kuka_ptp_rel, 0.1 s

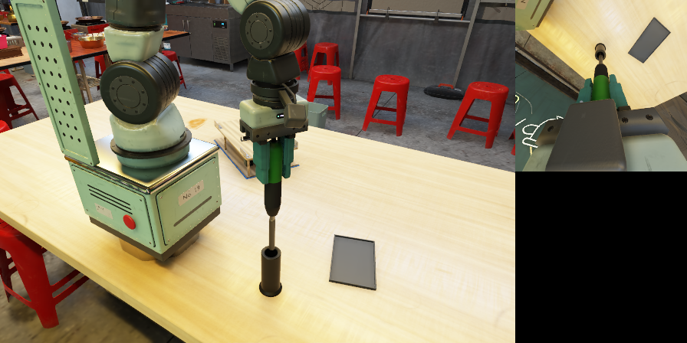R joints 65 5 -26 139 3 37 -152, -1 -321 283, 0 0 -100, 85 -53 0, 30. Camera -430 -567 579, 72 46 -51, 54 -84 -1

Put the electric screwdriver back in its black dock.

PTP_REL {A1 0.28, A2 1.05, A3 0.12, A4 0.46, A5 0.91, A6 -1.38, A7 -0.91}
GRIP(20.3)
